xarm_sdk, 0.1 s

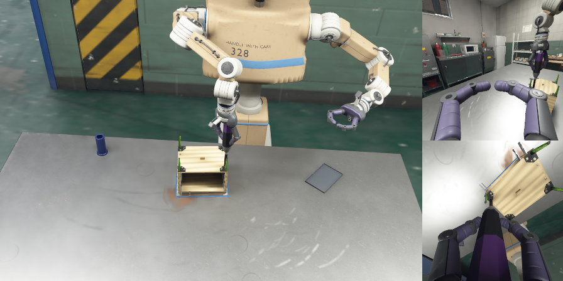R 436 -102 283, -8 5 -100, -66 -75 2, 27, tips 0 -26 145, 0 18 146. L 422 281 359, 71 -71 0, -71 -71 1, 5, tips 0 11 130, 0 -11 131. Base. Camera 1726 -138 1416, -75 -1 -66, -4 100 3
right.set_servo_cartesian([435.6, -101.8, 283.1, 179.0, 5.5, -41.4])
right.set_gripper_position(179)
right.move_thumb(0.0, -25.6, 145.5)
right.move_index(0.0, 17.6, 145.8)
left.set_servo_cartesian([421.7, 280.7, 359.4, 118.8, -89.6, 16.1])
left.set_gripper_position(36)
left.move_thumb(0.0, 11.1, 129.9)
left.move_index(0.0, -10.9, 130.6)
base.move(0.0, 0.0, 0.0)

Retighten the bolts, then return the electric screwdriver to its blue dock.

right.set_servo_cartesian([435.0, -101.5, 280.0, 179.1, 5.4, -41.3])
right.set_gripper_position(78)
right.move_thumb(0.0, 0.8, 134.5)
right.move_index(0.0, -20.4, 123.3)
left.set_servo_cartesian([421.3, 280.9, 359.6, 116.3, -89.7, 18.6])
left.move_thumb(0.0, 10.9, 130.1)
left.move_index(0.0, -10.7, 130.9)
base.move(0.0, 0.1, 0.0)
